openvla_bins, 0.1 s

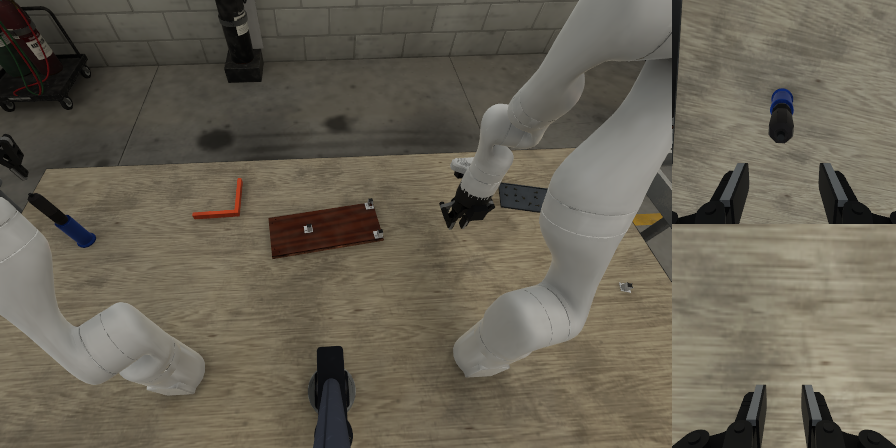R 315 -7 860, -1 55 84, 100 -7 5, 26. L -698 -106 699, 0 55 84, 96 -23 15, 51. Camera 813, 0 -55 -84

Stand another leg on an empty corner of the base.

146 129 127 128 128 129 77 128 128 128 128 128 128 151
